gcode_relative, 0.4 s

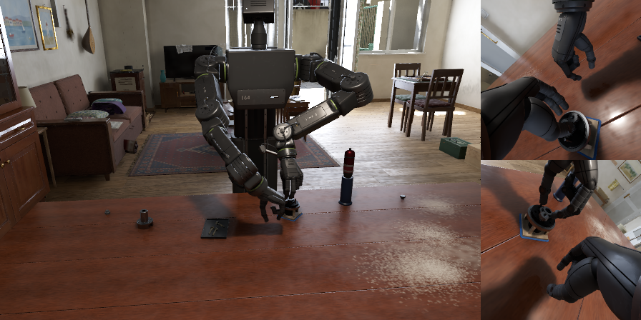R 590 -27 47, 0 0 -100, -17 99 0, 15, tips 12 20 104, 13 59 105, 5 37 62, -8 34 55, -18 33 50. L 497 36 82, 2 -3 -100, -99 -13 -2, 18, tips 12 -24 104, 20 -55 105, 5 -55 105, -8 -33 55, -18 -33 50. Base. Camera 1563 -198 582, -94 7 -33, 8 100 -1

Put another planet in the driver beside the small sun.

T2 G91 G1 X0.3 Y2.2 Z1.9 A0.0 B0.0 C0.0 S17.9
